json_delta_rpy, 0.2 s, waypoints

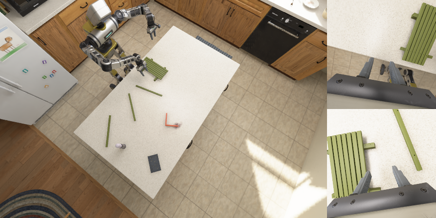R 509 -22 98, 35 1 -94, 3 -100 1, 60. L 384 329 211, 17 0 -99, 0 -100 0, 44. Base. Camera 1067 -610 1364, -13 27 -95, 84 54 4

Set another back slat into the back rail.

{"right": {"position": {"x": 24.6, "y": -43.6, "z": 2.2}, "rotation": {"roll": -0.1, "pitch": 2.1, "yaw": 3.0}}}
